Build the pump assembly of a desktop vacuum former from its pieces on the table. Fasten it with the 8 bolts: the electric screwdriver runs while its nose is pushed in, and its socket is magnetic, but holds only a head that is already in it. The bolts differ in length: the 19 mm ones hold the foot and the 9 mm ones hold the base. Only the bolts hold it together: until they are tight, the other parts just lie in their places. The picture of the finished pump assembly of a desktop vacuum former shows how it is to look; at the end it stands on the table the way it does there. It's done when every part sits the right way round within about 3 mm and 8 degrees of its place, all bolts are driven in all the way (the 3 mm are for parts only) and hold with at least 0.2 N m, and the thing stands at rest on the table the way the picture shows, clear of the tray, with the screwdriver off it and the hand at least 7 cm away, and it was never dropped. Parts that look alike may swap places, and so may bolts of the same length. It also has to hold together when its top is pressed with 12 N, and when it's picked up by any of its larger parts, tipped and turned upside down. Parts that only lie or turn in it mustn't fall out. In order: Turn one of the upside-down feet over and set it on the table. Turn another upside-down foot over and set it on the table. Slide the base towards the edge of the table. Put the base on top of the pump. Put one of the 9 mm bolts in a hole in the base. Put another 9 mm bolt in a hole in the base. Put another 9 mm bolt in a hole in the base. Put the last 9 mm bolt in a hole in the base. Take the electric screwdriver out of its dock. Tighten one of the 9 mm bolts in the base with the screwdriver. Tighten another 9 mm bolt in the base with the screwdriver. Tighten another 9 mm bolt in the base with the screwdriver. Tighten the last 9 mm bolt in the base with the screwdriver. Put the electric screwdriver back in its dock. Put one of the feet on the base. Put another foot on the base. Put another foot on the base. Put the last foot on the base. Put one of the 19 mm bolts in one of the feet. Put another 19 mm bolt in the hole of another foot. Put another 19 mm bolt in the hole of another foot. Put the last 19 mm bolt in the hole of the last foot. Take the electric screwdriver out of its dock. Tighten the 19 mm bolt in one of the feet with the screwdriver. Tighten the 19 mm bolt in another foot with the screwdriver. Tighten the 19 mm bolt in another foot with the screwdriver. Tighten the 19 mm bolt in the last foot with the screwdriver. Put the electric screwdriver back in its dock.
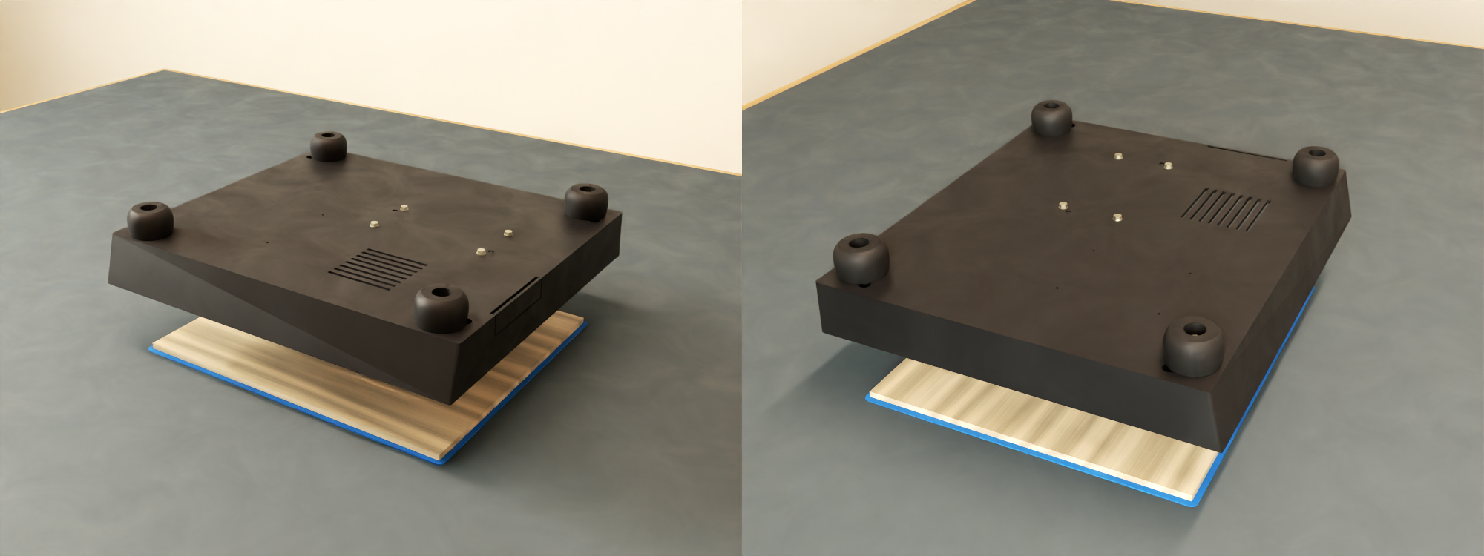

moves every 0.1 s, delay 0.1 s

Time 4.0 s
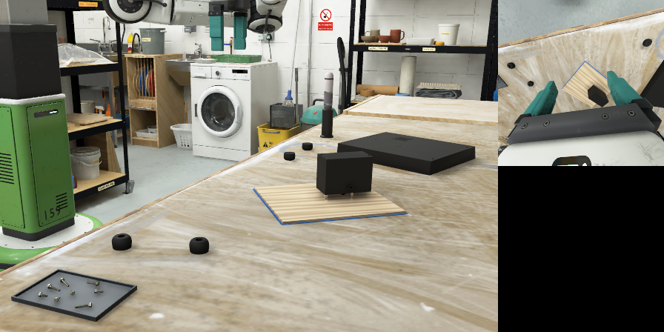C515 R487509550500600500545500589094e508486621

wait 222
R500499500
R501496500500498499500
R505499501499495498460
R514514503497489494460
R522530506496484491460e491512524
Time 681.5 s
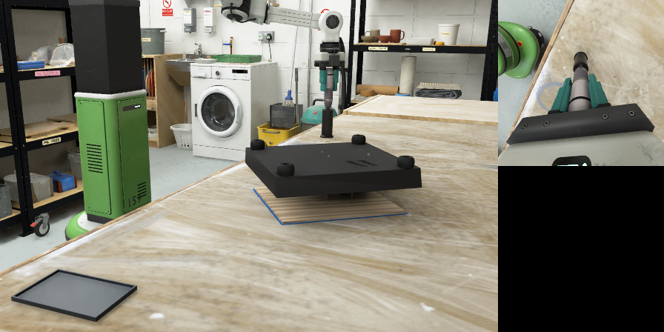C515 R568550705501600498595500531031e487477712

R499505500
R499504500
R499503500
hold
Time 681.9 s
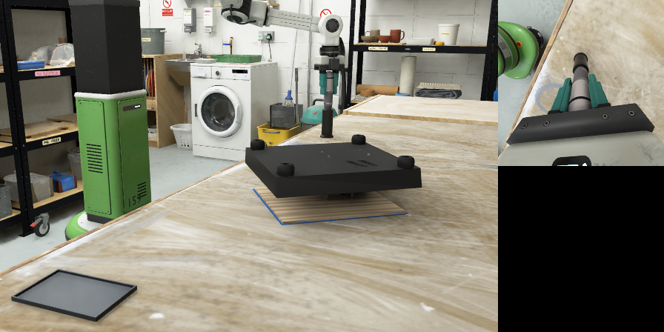C515 R568553705501600498595500531031e486478711

R500500500
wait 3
R500500500500500500517
hold
hold
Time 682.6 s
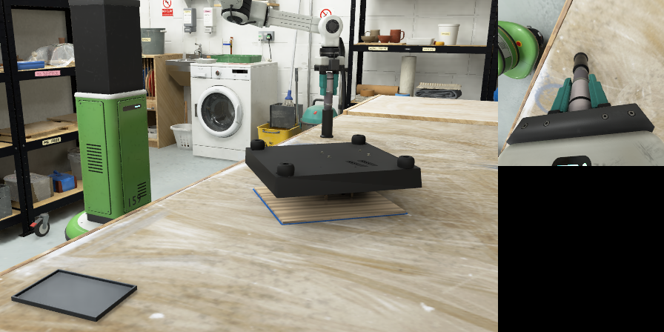C515 R568553705500600498595500531031e487478711

hold
hold
hold
hold
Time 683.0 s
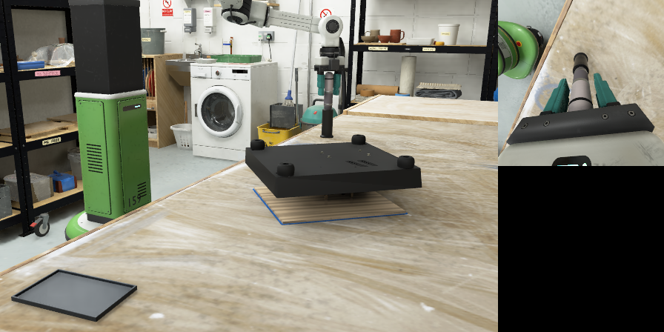C515 R568553705501600498595500531048e487478711

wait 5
R500496500
R500489500
R500477500
R501464500e499479509
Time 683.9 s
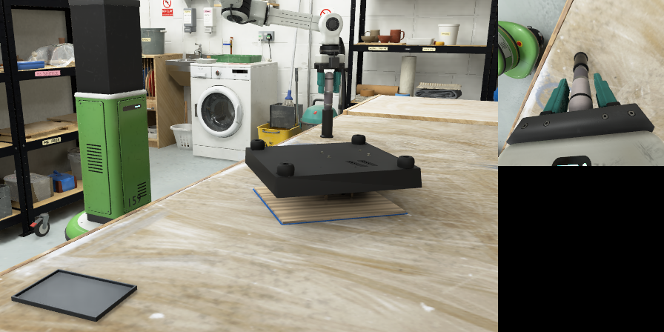C515 R568549705501600498595500531048e486476712

R497454503
R491450506
R481454510
R472464514
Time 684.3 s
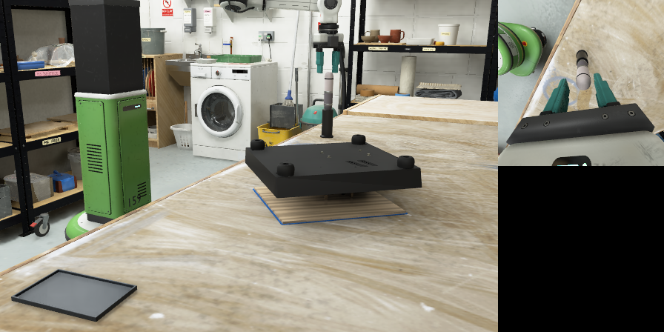C515 R564529707501600498595500531048e481465716

R471475514
R479484510
R488491506
R495496503
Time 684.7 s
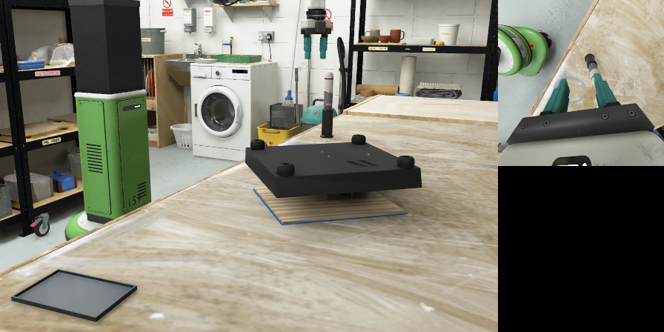C515 R555521712501600498595500531048e472462717

hold
hold
hold
hold
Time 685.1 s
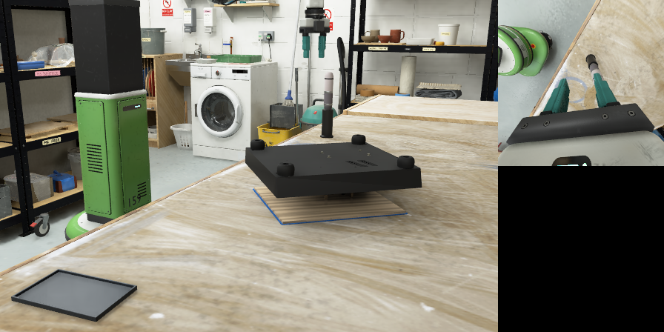C515 R554521712501600498595500531048e472462717

hold
hold
hold
hold
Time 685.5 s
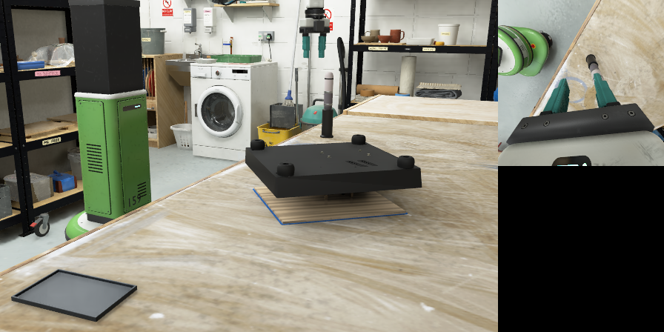C515 R554521712501600498595500531048e472462717

done
